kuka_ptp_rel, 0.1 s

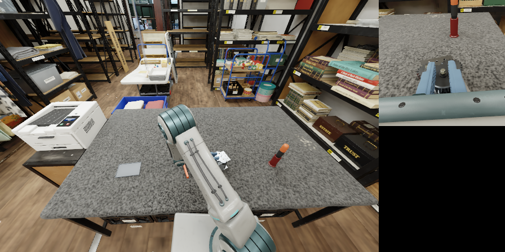R joints -41 48 -10 122 -66 73 -14, 462 8 135, 25 -94 -23, -97 -26 2, 19. Torso joints 506. Base. Camera 8 153 765, 75 2 -66, 3 -100 0

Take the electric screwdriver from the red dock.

; hold
